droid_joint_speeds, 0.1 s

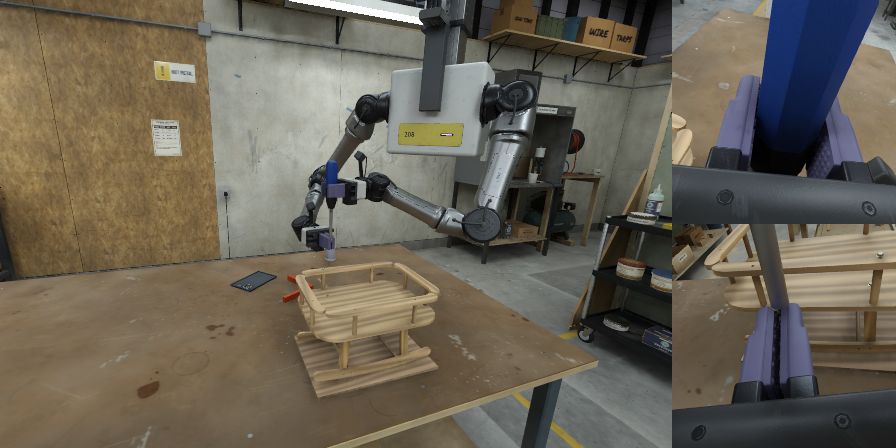R joints -9 40 -26 98 143 -42 63, 373 -192 215, 42 91 -1, 91 -42 1, 2. L joints 21 0 -75 107 -54 -56 -116, 388 -191 381, 88 -47 0, -47 -88 0, 32. Torso joints 541. Base. Camera 1154 319 519, -82 -51 -25, -54 84 3

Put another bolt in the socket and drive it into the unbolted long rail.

[0.00, 0.00, 0.00, 0.00, 0.00, 0.00, 0.00, 0.95, 0.00, 0.00, 0.00, 0.00, 0.00, 0.00, 0.00, 0.78, 0.000, 0.000, 0.000, 0.00]
